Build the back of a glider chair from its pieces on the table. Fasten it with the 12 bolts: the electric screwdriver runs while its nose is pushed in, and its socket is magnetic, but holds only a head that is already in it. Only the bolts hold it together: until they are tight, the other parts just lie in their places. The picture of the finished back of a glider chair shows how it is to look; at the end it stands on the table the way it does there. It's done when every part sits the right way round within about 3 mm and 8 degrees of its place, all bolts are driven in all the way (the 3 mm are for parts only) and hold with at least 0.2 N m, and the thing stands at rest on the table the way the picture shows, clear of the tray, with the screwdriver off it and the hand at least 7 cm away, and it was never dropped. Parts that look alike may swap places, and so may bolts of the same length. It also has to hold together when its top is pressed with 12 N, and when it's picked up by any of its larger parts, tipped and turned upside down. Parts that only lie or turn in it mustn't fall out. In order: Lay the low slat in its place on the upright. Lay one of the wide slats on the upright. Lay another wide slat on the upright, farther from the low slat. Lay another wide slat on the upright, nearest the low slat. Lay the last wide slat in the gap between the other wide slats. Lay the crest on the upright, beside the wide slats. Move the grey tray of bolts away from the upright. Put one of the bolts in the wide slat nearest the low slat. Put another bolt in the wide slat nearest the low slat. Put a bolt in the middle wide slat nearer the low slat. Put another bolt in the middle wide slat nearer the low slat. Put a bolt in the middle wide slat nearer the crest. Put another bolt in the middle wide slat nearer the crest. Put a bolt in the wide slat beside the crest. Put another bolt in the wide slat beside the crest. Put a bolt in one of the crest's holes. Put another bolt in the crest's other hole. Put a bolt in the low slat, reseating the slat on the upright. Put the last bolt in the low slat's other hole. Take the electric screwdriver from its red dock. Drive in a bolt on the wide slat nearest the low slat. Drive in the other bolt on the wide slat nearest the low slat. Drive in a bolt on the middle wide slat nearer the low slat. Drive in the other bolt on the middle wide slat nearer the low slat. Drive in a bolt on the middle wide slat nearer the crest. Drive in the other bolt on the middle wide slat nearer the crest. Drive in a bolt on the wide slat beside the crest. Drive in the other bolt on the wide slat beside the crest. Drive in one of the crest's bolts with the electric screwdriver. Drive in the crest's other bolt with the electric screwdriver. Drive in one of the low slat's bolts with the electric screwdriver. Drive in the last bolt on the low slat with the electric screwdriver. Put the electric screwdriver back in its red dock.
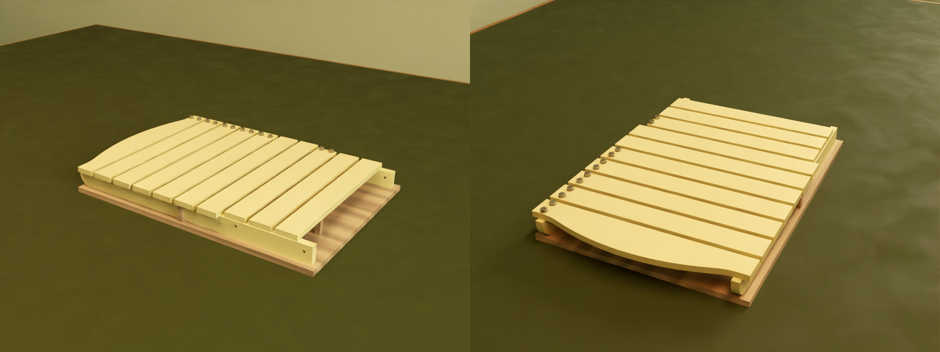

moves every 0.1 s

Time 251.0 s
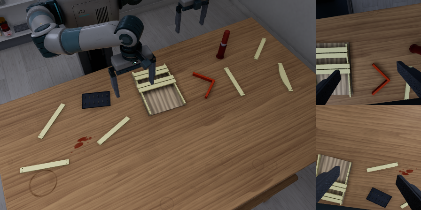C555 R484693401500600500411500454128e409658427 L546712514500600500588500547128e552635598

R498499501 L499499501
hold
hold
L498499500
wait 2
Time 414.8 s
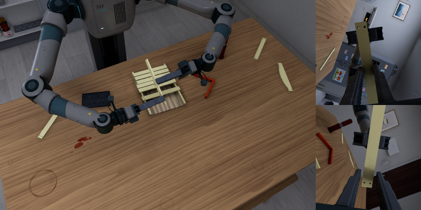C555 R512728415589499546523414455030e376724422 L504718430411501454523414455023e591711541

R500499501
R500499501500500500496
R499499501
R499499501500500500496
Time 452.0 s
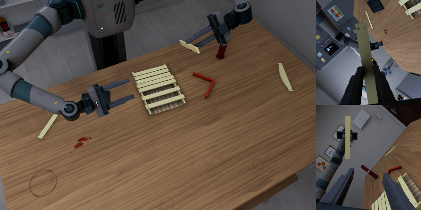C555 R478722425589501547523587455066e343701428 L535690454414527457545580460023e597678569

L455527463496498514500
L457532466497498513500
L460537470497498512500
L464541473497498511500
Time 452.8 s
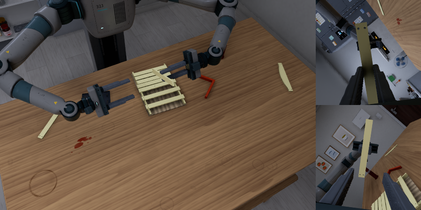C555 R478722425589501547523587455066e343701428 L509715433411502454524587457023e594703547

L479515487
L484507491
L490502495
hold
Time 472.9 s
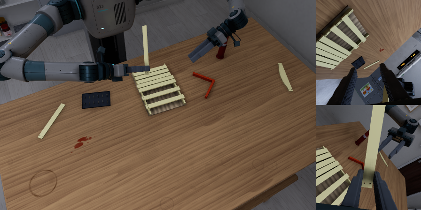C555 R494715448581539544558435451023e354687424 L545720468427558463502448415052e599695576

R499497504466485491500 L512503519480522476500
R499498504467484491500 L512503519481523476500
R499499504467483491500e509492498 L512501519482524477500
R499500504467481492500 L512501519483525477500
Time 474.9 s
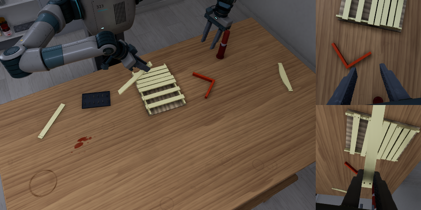C555 R494720453552580530450500587023e375680421 L570728502484598492439496579052e599689584

R498506503477469497500 L512505518501534487500
R498506503477469497500 L512505517502532488500
R498507503478468497500e517498499 L510505516502528490500
R498507503479467498500 L508504513502523492500
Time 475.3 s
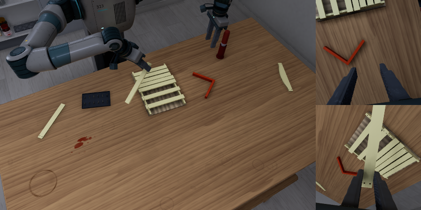C555 R493722454544586525422523558023e381679421 L574730508496600498474501596052e599690586

R498507503480467499500 L505503509502516494500
R498508503481467499500 L503502506501510496500
R498508503482466499500 L501501503501505498500
R498509503482465499500
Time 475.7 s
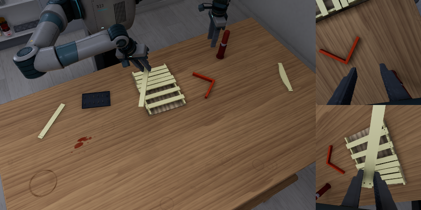C555 R493726455536591521407533514023e387679421 L576731510500600500486500599052e599690587

R498509503483465500500e518500501
R498510503484465500500
R497510502485465501500
R497510503485464501500
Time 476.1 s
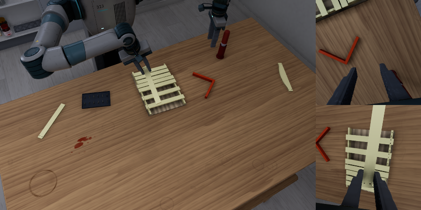C555 R493729455527595517411531466023e393680421 L576731510500600500486500599052e599691586

R497511503486464502500
R497512503487463502500e518502502
R497512503488463502500
R498512503489463503500
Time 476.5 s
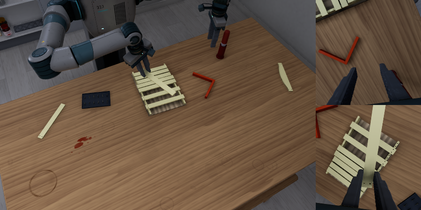C555 R492734456518598512436521426023e400681422 L576731510500600500486500599052e599691586

R498512502490463503500
R498514502490463504500
R497516502491463504500e518506502
R497518503492462505500
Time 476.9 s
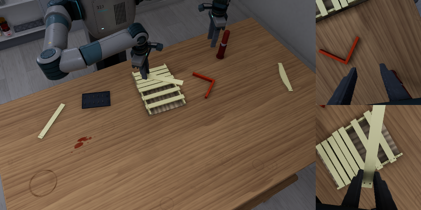C555 R492740457509599506476508403023e406683422 L576731509500600500486500599052e599691586

R497521503493462505500
R498524503494464505500
R498526502495468505500
R498526502496473504500
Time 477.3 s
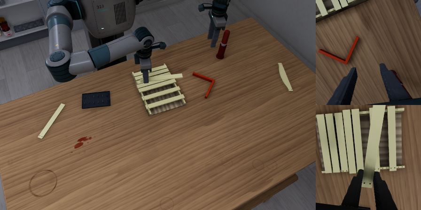C555 R492749458500600501519501402023e413687423 L576731510500600500486500599052e599691586

R498524502497480503500
R498521501498486502500
R498516501499492501500e503508500
R498511501
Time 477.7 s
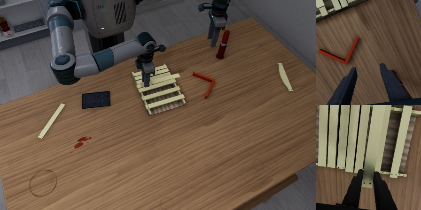C555 R491756458497600499535500406023e416691423 L576731509500600500486500599052e599691586

hold
hold
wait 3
R499499500500499500500
hold
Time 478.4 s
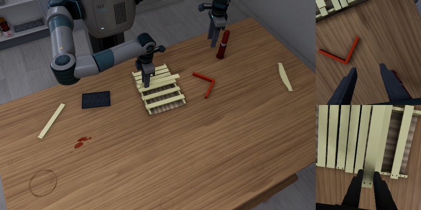C555 R491757458498600499536500407023e415691423 L576731510500600500486500599052e599691586

hold
hold
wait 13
R498501501
R498505501
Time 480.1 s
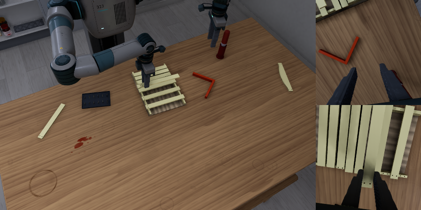C555 R491757458497600499536500407023e415691423 L576731510500600500486500599052e599691586

R498511501
R498518501
R498522502
R498524502
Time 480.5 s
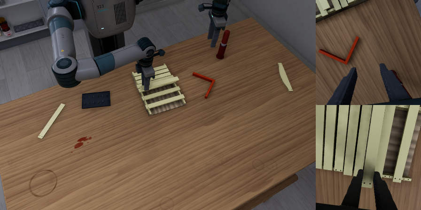C555 R491764459497600499536500407023e415695423 L576731510500600500486500599052e599691586

R498523502
R499520501
R499515500
R499512500
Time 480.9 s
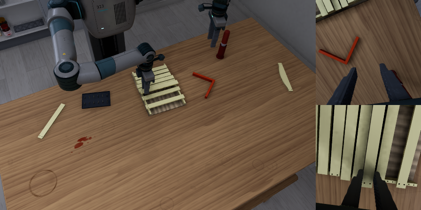C555 R491771459497600499536500407023e416700423 L576731510500600500486500599052e599691586

R499508499
R499505499
R499502500
hold
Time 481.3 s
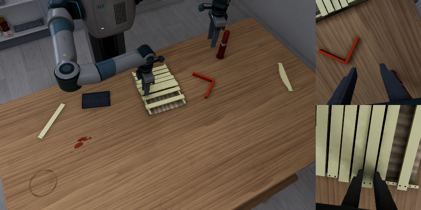C555 R491773458497600499536500407023e415702423 L576731510500600500486500599052e599691586

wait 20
R499500500500500500509
hold
hold
R499500500
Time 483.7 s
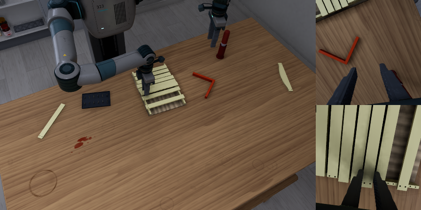C555 R491774458497600499536500407024e416702423 L576731510500600500486500599052e599691586

R499501500
R499502500
R499502500
hold
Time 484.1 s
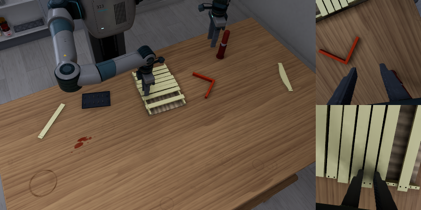C555 R491774458497600499536500407024e416703423 L576731510500600500486500599052e599691586

R499500501
R499500501
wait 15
R499499500500500501500
hold
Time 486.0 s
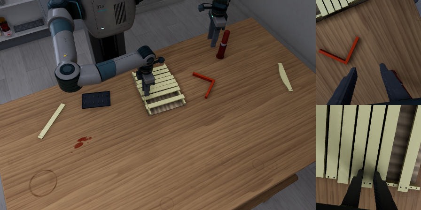C555 R491775458497600499536500407024e416703423 L576731510500600500486500599052e599691586

hold
R499499500
hold
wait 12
R499499500500500500515
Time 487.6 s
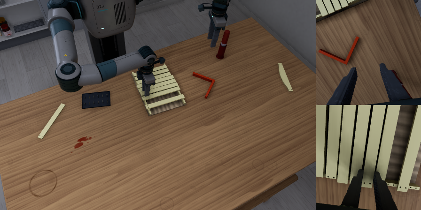C555 R491775458496600499536500407024e416703423 L576731510500600500486500599052e599691586

R499499500500500500506
hold
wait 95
R499497501
R499494501
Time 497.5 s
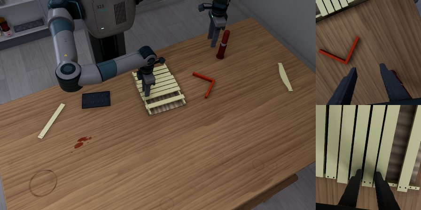C555 R491775458496600499536500407030e416702423 L576731510500600500486500599052e599691586

R497488500500501499500
R494484498500503499540
R487480494500507500540
R480477491499512500535
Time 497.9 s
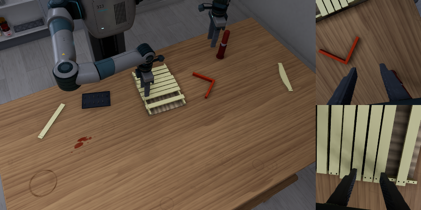C555 R489770457497600499533500405068e414700423 L576731510500600500486500599052e599691586

R470477488499519500500
R460479484499524499500e458486492
R451483480500529499500
R445486478500532499500
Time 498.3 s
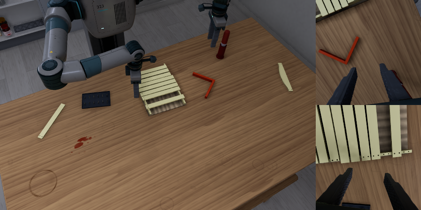C555 R477762452498600499506499400072e400695420 L576731510500600500486500599052e599691586

R442489477500535500500
R442489477499535500500
R442489477499535500500e436492504
R442489477500535500500
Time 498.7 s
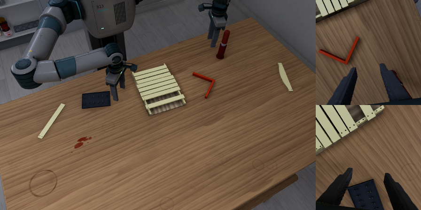C555 R457758443498600499463498407072e376693420 L576731509500600500486500599052e599691586

R442490477500536500500
R442491477500536500500
R442493478500535500500
R441494477500535500500e439499521
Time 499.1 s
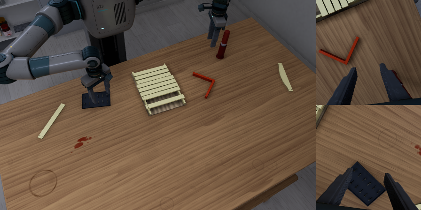C555 R436755435499600500426499432072e352692425 L576731509500600500486500599052e599691586

R440495476500535500500
R440495475500536500500
R440496475500536500500
R441495475499536500500
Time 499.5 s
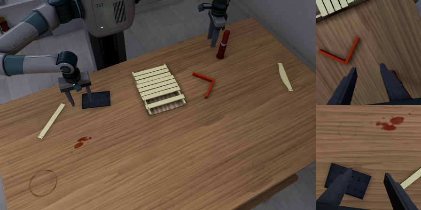C555 R415754426500600501404500471072e330692435 L575731510500600500486500599052e599690586

R442495476499535500500
R444496478500533500500
R449498480500530500500
R456500483500526500500
